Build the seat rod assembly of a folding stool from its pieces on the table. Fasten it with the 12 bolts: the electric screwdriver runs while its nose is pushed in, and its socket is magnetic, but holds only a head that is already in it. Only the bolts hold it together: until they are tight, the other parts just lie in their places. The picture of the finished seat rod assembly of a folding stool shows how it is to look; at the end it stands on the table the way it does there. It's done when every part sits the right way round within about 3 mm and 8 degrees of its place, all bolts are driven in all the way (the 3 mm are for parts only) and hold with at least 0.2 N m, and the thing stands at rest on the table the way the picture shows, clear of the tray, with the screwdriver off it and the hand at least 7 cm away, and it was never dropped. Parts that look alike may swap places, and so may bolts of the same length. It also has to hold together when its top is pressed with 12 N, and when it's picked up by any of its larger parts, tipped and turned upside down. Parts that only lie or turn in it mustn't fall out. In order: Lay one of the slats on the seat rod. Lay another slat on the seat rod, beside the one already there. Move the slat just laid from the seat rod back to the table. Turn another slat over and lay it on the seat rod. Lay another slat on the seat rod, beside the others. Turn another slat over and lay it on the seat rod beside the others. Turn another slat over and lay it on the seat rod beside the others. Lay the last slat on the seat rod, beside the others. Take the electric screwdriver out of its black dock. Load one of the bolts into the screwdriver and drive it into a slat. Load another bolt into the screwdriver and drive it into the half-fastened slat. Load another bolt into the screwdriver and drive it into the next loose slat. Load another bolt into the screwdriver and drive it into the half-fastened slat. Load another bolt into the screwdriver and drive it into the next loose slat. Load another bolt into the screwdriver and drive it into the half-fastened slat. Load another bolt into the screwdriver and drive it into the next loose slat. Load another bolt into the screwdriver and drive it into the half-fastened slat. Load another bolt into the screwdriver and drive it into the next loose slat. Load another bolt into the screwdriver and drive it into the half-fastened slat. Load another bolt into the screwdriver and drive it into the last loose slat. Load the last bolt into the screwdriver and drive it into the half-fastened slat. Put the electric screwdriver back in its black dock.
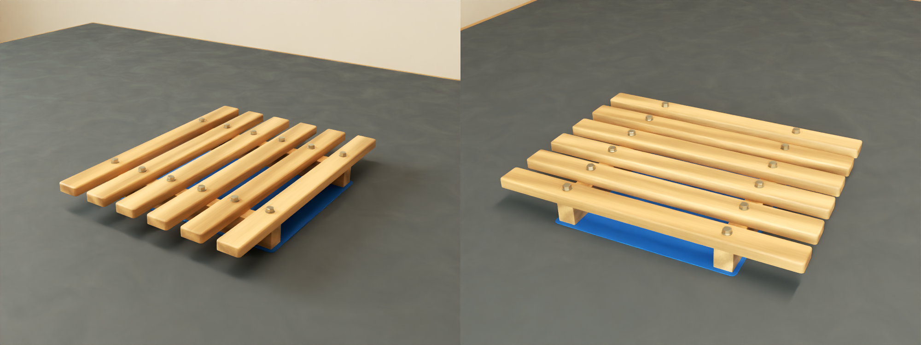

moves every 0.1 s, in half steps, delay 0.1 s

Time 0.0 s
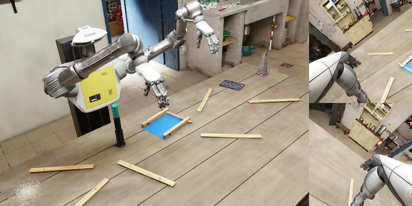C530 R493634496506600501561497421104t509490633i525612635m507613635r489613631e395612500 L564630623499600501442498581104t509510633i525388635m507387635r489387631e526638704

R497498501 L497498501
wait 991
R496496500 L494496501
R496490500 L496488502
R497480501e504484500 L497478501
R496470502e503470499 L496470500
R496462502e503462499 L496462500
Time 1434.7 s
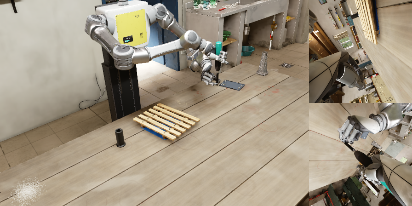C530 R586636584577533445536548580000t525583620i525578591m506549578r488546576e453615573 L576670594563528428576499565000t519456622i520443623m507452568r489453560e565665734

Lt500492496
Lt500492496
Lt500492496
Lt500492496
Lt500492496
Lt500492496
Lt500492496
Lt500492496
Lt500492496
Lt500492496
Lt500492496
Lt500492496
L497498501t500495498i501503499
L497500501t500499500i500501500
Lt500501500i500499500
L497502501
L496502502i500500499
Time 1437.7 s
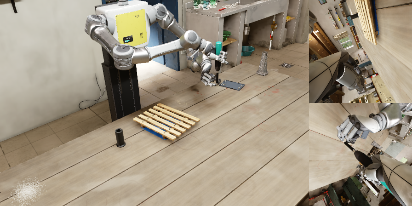C530 R585636584577532445536548580000t525583620i525578591m506549578r488546576e453615573 L576671594563528428576499565004t517464623i518434624m507454580r489456571e565665734

hold
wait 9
R498496499 L490494508
R502494494 L480490520
R506490487 L479490536501496506500t500497500i500503500
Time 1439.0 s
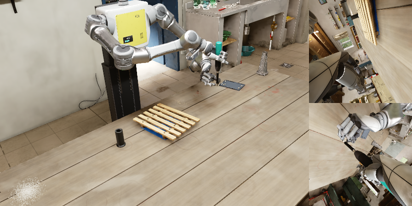C530 R586635583577532445536548580000t525583620i525578591m506549578r488546576e453615573 L575670595563528428576499565005t517464623i518434624m507453580r489456571e564665735

R510488480 L486492551501488513500t500498499i500501499
R500492474 L501500553501482520500t501495498i501505498m500500499r500500498e465528537
R478502472502502501500 L520506546502476523500t501491497i502508497m500500496r500500497
R457508470 L529512540501474524500t501490497i502509497r500500497
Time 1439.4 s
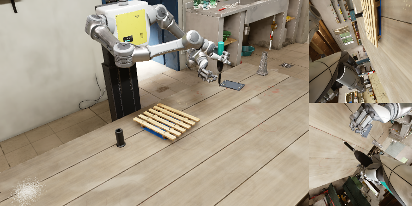C530 R588634579577532445536548580000t525583620i525578591m506549578r488546576e454612573 L574670605565534433570505571001t518462622i519435623m507453580r489456571e560669743

R449512472502504501500 L531512537501474524500t500493498m500500497r500500497
R445512474 L534512536503474525500t499505502i499497503m500500502r500500503
R446514477500502500500 L537512535503474525500m500501504
R449516476500502500500 L537514535503474525500
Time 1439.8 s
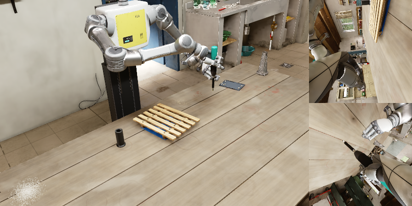C530 R578637573576533444538548579000t525583620i525578591m506549578r488546576e444615568 L582674614569548446554516583000t519455620i520441622m507453576r489456568e553673747

R448518474502504501500 L533512533501474524500m500500502r500500501
R448516474502504501500 L533512533501472524500
R448514474 L535512534503472525500
R448514474502504501500 L535514534503474525500
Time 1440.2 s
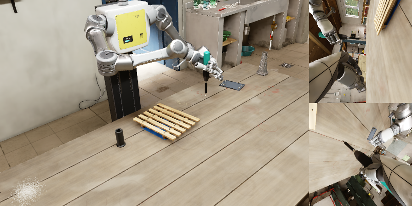C530 R566642566575532442540548578000t525583620i525578591m506549578r488546576e433619565 L592679623566564462530524592000t518460622i519438624m507454580r489456572e548676748

R450514475 L535514534503474525500
R449514476502504501500 L537512535503474525500
R447512475 L538512537503474525500
R447514475500504500500 L538514537503474525500
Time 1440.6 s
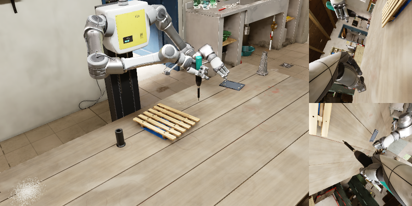C530 R555646560573533440542548577000t525583620i525578591m506549578r488546576e422621562 L600683631558577475507526596000t518460622i519438624m507454580r489456572e546678748

R447514475 L537516535503474525500
R447516475502502501500 L536514537503474525500
R445516474501504503500 L536512537504474524500
R447516475 L538514537504474524500
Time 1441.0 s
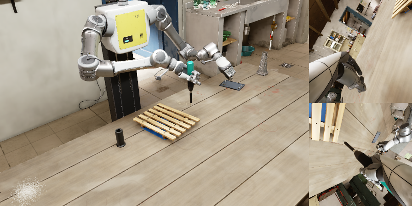C530 R543649555572533439543548576000t525583620i525578591m506549578r488546576e411622561 L608688640545588486483524596000t518460622i519438624m507454580r489456572e546678748

R450514478500502500500 L538516537501474524500
R453514477500504500500 L539514539501474524500
R455516478502504501500 L539512539503476525500
R461520480 L539512539503476525500
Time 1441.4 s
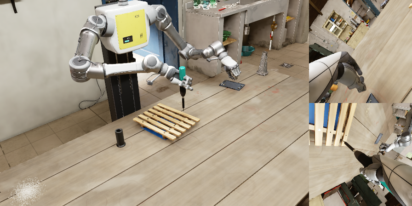C530 R533653549570532437545548575000t525583620i525578591m506549578r488546576e400623561 L617692649529595494461517591000t518460622i519438624m507454580r489456572e548677747

R471528486 L540512538503474525500
R483530494 L540516538503474525500
R491530496 L540518538503474525500
R497524498500502500500 L536526533502478523500
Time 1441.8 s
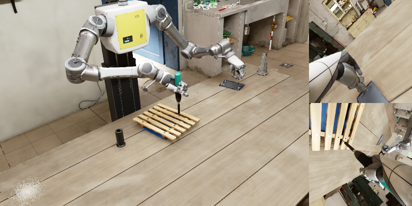C530 R528659546570533437545548575000t525583620i525578591m506549578r488546576e394624562 L624696657513599499445508583000t518460622i519438624m507454580r489456572e551675745

R497522501 L526538526502484516500
R498520503 L514542519502490508500
R496514502 L503538507
R496508502 L497526501
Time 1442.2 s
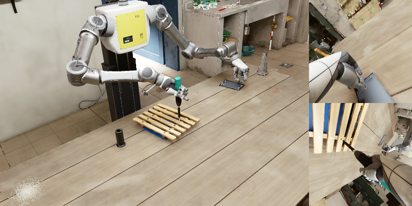C530 R528665546570532436546548574000t525583620i525578591m506549578r488546576e394629564 L630705663499600501434499575000t518460622i519438624m507454580r489456572e553675743

L497510501500500500500
hold
hold
hold
hold
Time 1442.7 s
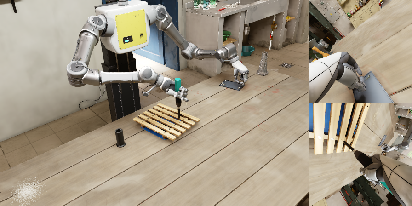C530 R528666546570532436546548574000t525583620i525578591m506549578r488546576e394630564 L629708663499600501434498575000t518460622i519438624m507454580r489456572e552675743

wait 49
R497498501
R498502499
R498504499
R499504502
R499504502
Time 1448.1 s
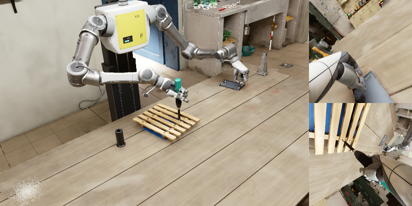C530 R528667545570532436546548574000t525583620i525578591m506549578r488546576e394630564 L629708663499600501434498575000t518460622i519438624m507454580r489456572e552675743

hold
hold
R496500502
hold
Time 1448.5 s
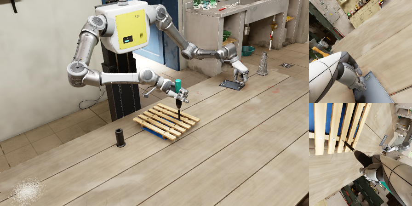C530 R528668545570532436546548574000t525583620i525578591m506549578r488546576e395631564 L629708663499600501434498575000t518460622i519438624m507454580r489456572e552675743

hold
hold
R496500502
hold
hold
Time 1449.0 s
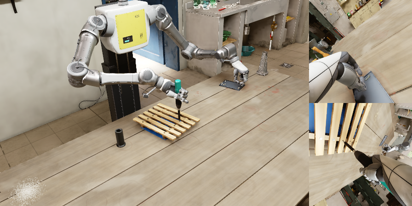C530 R528668545570532436546548574000t525583620i525578591m506549578r488546576e394631565 L629708663499600501434498575000t518460622i519438624m507454580r489456572e552675743

R496500502
R495500504
Ri500497497
R495500504
